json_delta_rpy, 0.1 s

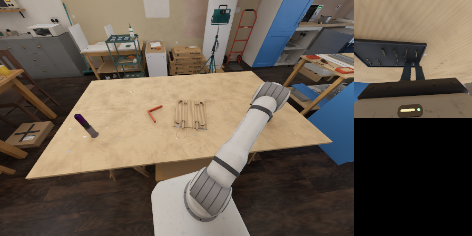R 517 -661 21, 34 -43 -84, 78 62 0, 11. Base. Head -14 48. Camera 0 130 675, 65 -17 -74, -25 -97 0

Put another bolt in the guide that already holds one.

{"arm": {"position": {"x": 0.1, "y": -0.2, "z": -1.3}}}
